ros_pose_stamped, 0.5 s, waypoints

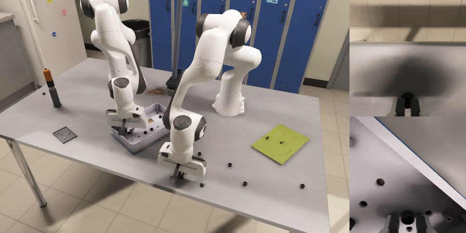R 473 -62 31, 0 0 -100, 23 -97 0, 21. L 636 285 20, 0 0 -100, 0 -100 0, 7. Camera 1345 541 880, -75 -30 -59, -37 93 -1
right_pose: {position: {x: 0.4725, y: -0.0615, z: 0.0305}, orientation: {x: -0.993, y: -0.115, z: 0.001, w: 0.002}}
right_gripper: {position: 0.0214}
left_pose: {position: {x: 0.6360, y: 0.2845, z: 0.0201}, orientation: {x: 1.000, y: 0.000, z: 0.000, w: 0.002}}
left_gripper: {position: 0.0069}

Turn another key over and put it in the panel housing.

right_pose: {position: {x: 0.4694, y: -0.0629, z: 0.0670}, orientation: {x: -0.993, y: -0.108, z: 0.042, w: 0.013}}
left_pose: {position: {x: 0.6261, y: 0.2771, z: 0.0634}, orientation: {x: 0.999, y: 0.000, z: -0.020, w: 0.028}}
left_gripper: {position: 0.0000}
